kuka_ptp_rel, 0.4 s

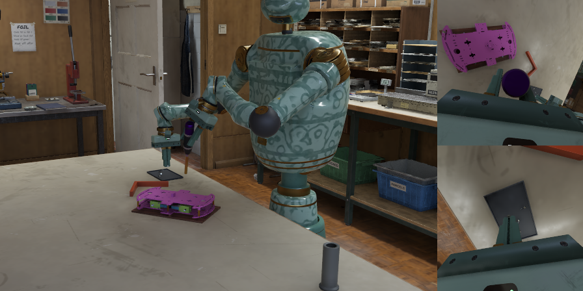R joints 1 48 -6 105 86 -108 143, 355 -399 53, 1 8 -100, 100 -5 1, 2. L joints 66 14 -76 115 77 -111 143, 423 -49 231, 41 -27 -87, 21 -90 37, 31. Torso joints 367. Base. Camera 1178 1574 626, -46 -86 -23, -88 47 1

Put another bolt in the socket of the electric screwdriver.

R: PTP_REL {A1 0.68, A2 -6.92, A3 0.77, A4 0.49, A5 6.31, A6 5.91, A7 -1.03}
R: GRIP(0.0)
L: PTP_REL {A1 0.06, A2 0.06, A3 0.03, A4 0.06, A5 0.05, A6 -0.01, A7 0.00}
L: GRIP(21.7)
